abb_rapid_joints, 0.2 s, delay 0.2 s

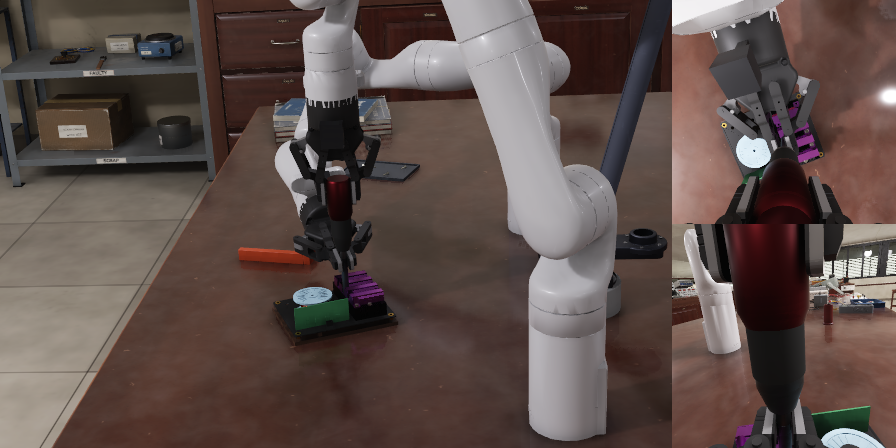R joints -33 93 -63 108 -11 32 119, 369 8 853, -31 94 -16, 95 30 -7, 10. L joints 33 23 -16 98 5 58 -142, 366 16 968, 0 -5 -100, -100 -4 0, 37. Camera 175 1571 1524, 12 -92 -36, -99 -10 -7
T_ROB_R: MoveAbsJ [-32.7,93.3,-62.6,108.2,-11.4,31.9,118.6], vmax, fine, tool0;
T_ROB_R: g_MoveTo 10.0;
T_ROB_L: MoveAbsJ [32.9,23.0,-15.7,98.2,5.1,57.5,-142.0], vmax, fine, tool0;
T_ROB_L: g_MoveTo 37.2;

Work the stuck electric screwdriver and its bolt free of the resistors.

T_ROB_R: MoveAbsJ [-32.5,93.0,-61.9,107.7,-12.0,31.9,117.6], vmax, fine, tool0;
T_ROB_R: g_MoveTo 0.0;
T_ROB_L: MoveAbsJ [32.5,22.9,-15.9,98.2,4.7,57.7,-141.6], vmax, fine, tool0;
T_ROB_L: g_MoveTo 27.8;
